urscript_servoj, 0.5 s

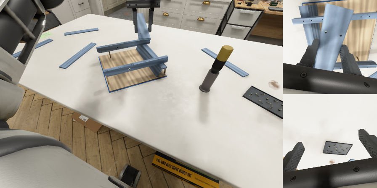R joints 136 77 -119 126 -84 87 -133, 375 -309 180, 26 0 -97, 0 100 0, 110. L joints 111 28 -104 54 107 -98 55, 572 242 214, 0 -1 -100, -50 87 0, 43. Torso joints 293. Base. Head 25 49. Camera 110 33 403, 59 28 -76, 42 -91 0
servoj([2.3665, 1.3413, -2.0760, 2.1983, -1.4633, 1.5211, -2.3182]) # right
rq_move(0) # right
servoj([1.9304, 0.4901, -1.8068, 0.9432, 1.8655, -1.7066, 0.9547]) # left
rq_move(155) # left
set_torso([0.293])
set_base([0.000, 0.000, 0.0000])
set_head([0.4378, 0.8565])

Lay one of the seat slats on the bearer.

servoj([1.8400, 0.5399, -1.8179, 1.0511, 1.8190, -1.5901, 1.1756]) # left
rq_move(186) # left
